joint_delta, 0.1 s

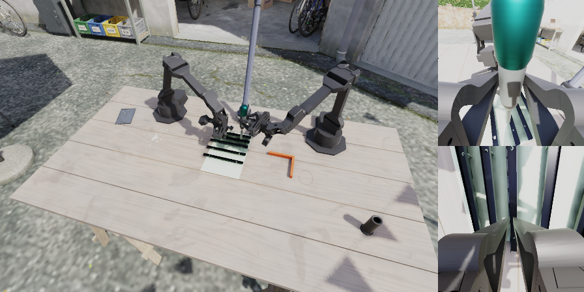R joints 62 23 91 10 67 147, 237 -58 820, -15 8 -99, 99 2 -15, 6. L joints 43 7 113 91 63 62, 254 40 979, -32 -92 -22, -94 33 0, 29. Camera 1066 196 1683, -64 -22 -73, -29 96 -3

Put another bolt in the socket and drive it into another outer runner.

R534498517426484572501 L525505539529471454490
